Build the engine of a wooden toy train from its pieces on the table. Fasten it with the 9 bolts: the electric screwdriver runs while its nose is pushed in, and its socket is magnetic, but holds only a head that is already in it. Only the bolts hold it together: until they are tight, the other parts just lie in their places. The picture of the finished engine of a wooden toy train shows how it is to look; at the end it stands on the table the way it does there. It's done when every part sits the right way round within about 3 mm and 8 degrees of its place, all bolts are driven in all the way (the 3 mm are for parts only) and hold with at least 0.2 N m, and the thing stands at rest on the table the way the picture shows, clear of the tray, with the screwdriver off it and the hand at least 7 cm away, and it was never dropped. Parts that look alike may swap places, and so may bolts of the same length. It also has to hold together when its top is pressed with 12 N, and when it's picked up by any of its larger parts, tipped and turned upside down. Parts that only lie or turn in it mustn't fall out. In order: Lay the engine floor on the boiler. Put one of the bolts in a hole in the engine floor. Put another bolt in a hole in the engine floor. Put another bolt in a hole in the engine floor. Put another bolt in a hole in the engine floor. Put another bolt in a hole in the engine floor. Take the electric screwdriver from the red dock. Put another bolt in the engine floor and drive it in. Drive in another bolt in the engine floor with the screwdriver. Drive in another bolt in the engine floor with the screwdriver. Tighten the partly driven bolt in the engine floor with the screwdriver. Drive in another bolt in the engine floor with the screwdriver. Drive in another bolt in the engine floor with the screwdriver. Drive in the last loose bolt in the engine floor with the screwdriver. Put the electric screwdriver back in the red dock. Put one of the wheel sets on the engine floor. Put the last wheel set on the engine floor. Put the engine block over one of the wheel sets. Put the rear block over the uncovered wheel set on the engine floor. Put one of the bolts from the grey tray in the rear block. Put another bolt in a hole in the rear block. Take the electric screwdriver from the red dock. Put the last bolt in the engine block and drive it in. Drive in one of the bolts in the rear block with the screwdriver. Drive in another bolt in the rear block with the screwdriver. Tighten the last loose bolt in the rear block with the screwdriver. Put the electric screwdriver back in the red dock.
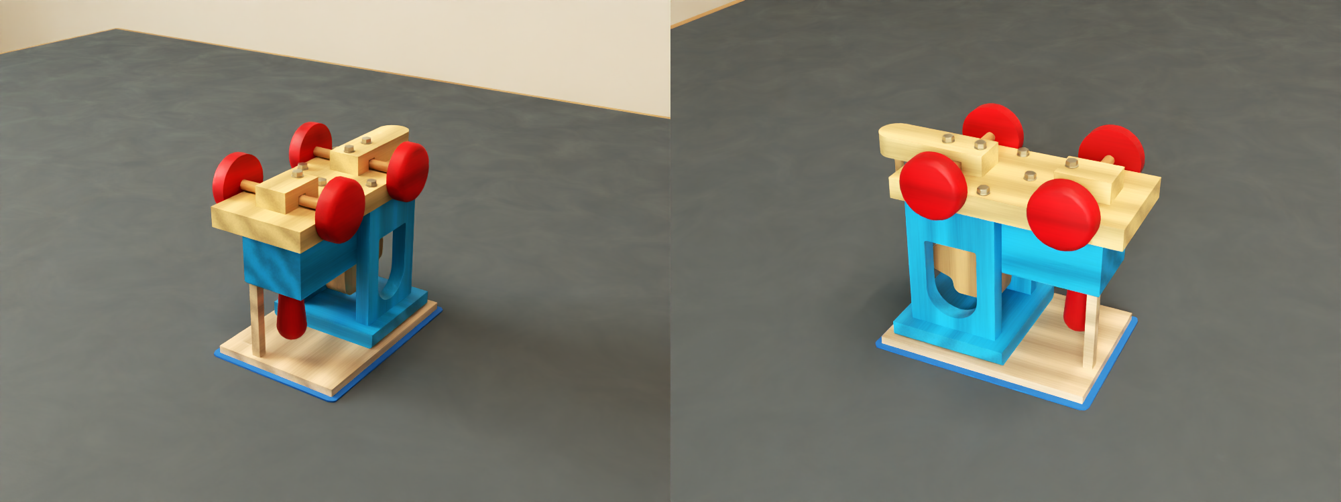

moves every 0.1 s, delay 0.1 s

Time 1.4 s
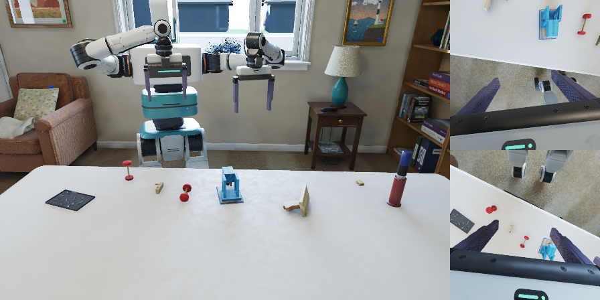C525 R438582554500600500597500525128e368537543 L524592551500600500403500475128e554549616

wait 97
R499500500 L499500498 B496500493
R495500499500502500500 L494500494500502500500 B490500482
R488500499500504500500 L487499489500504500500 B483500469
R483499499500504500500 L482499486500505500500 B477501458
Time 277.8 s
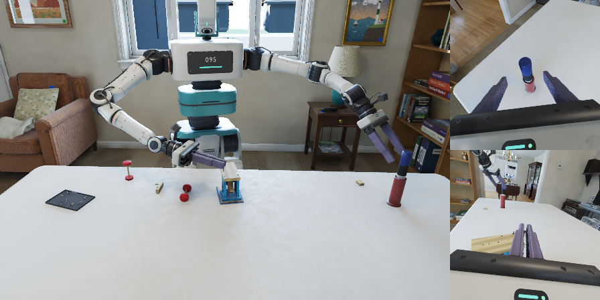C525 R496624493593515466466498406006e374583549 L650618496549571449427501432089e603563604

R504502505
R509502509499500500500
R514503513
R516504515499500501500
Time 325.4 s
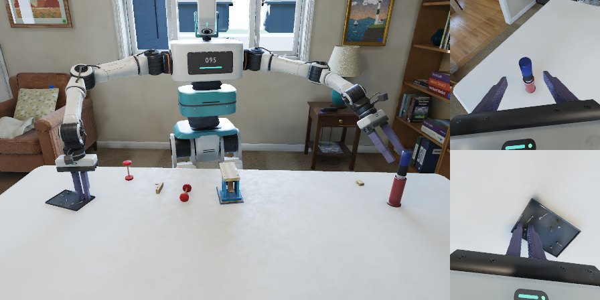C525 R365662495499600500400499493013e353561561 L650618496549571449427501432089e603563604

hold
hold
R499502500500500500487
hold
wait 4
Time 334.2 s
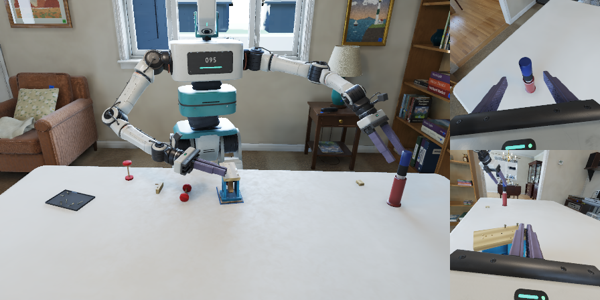C525 R497632495593514468467503406006e378605564 L650618496549571449427501432089e603563604

R500501500500500500515
R500501500500500500506
R500500500
R500500500500500500497
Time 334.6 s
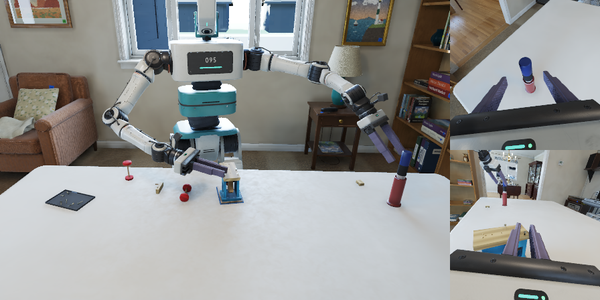C525 R497633495593514468467503406021e379606564 L650618496549571449427501432089e603563604

hold
hold
hold
R500500500500500500497
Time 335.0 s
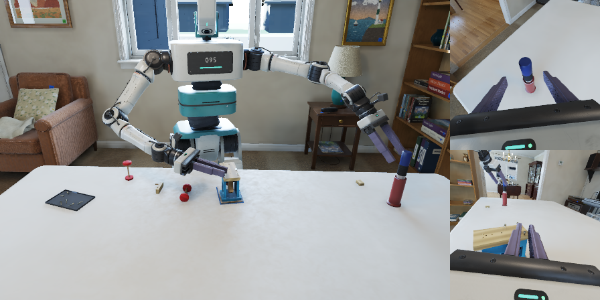C525 R497633495593514468467503406018e379606564 L650618496549571449427501432089e603563604

hold
hold
hold
hold
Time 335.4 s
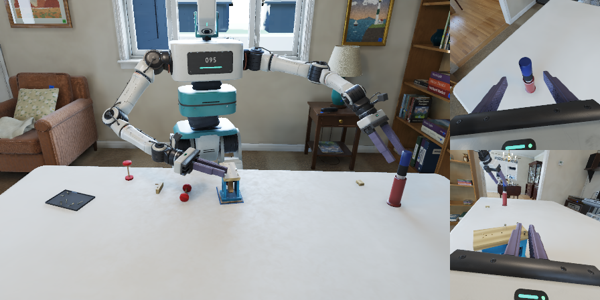C525 R497633495593514468467503406014e379606564 L650618496549571449427501432089e603563604

hold
hold
hold
hold
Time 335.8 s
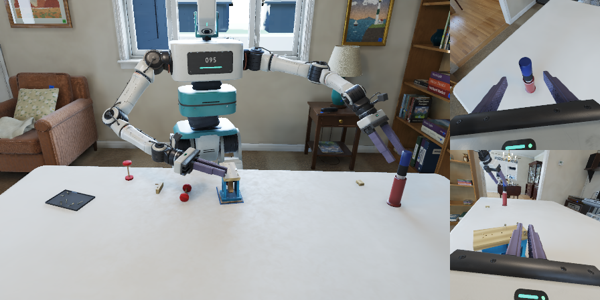C525 R497633495593514468467503406014e379606564 L650618496549571449427501432089e603563604

R500500500500500500503
hold
hold
hold
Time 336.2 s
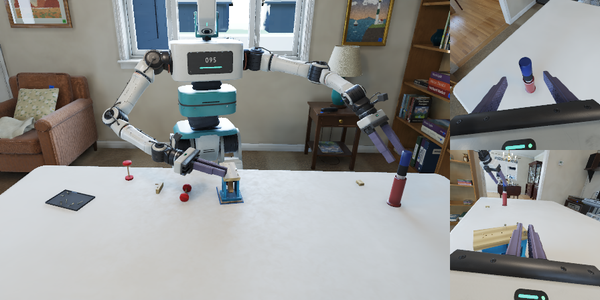C525 R497633495593514468467503406017e379606564 L650618496549571449427501432089e603563604

R500500500500500500497
hold
hold
hold
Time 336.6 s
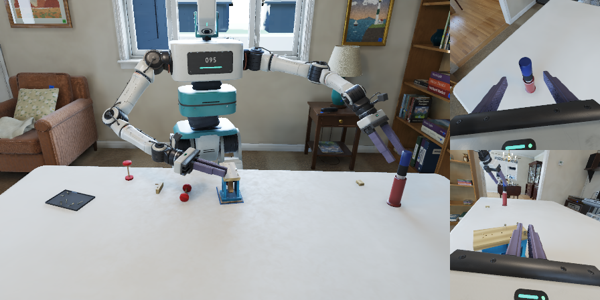C525 R497633495593514468467503406014e379606564 L650618496549571449427501432089e603563604

hold
hold
hold
R500500500500500500503
hold
hold
R500500500500500500497
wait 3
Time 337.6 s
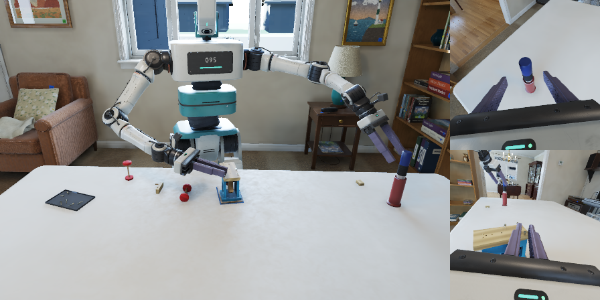C525 R497633495593514468467503406017e379606564 L650618496549571449427501432089e603563604

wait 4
R500500500500500500503
hold
hold
hold
R500500500500500500497
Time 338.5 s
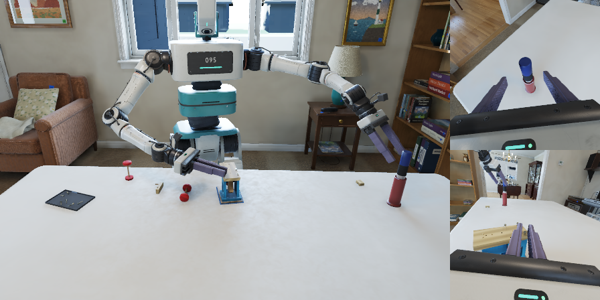C525 R497633495593514468467503406017e379606564 L650618496549571449427501432089e603563604

hold
hold
hold
hold
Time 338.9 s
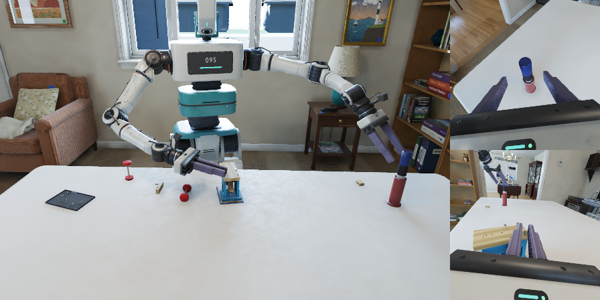C525 R497633495593514468467503406014e379606564 L650618496549571449427501432089e603563604

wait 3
R500500500500500500503
hold
hold
R500500500500500500497
hold
hold
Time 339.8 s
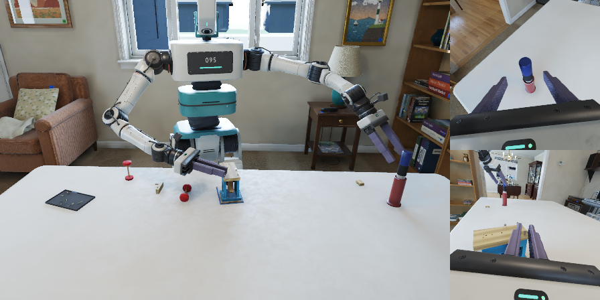C525 R497633495593514468467503406017e379606564 L650618496549571449427501432089e603563604

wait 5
R500500500500500500503
hold
hold
hold
R500500500500500500503
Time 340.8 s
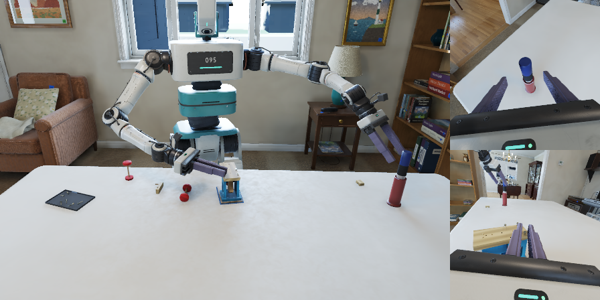C525 R497633495593514468467503406017e379606564 L650618496549571449427501432089e603563604

R500500500500500500497
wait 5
R500500500500500500503
hold
hold
hold
